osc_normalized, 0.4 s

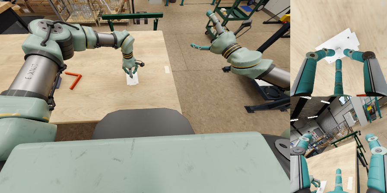R 596 -335 315, 95 31 3, 17 -43 -89, 142, tips 0 -82 146, 71 41 146, -71 41 147. L 576 70 48, 0 0 -100, -100 -9 0, 25, tips 0 23 144, 17 -10 143, -17 -10 143. Base. Camera 92 -5 572, 49 -2 -87, -5 -100 0

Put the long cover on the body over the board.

[0.000, 0.000, 0.000, 0.000, 0.000, 0.000, -1.00, 0.000, 0.000, 0.000, 0.000, 0.000, 0.000, 0.000, 0.000, 0.000, -0.005, -0.003, -0.131, 0.000, 0.000, 0.000, 0.66, 0.000, 0.023, 0.019, 0.042, -0.022, 0.022, -0.036, -0.022, 0.022, 0.000, 0.000, 0.000]
